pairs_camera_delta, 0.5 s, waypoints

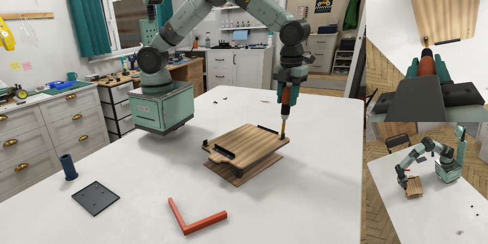R 364 -75 780, 8 91 42, -59 -29 75, 34. Camera 517, -8 -91 -41

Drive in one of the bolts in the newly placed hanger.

position x=+0 y=+5 z=+2 rotation rx=+0.0 ry=+0.1 rz=-0.2 grip=-10
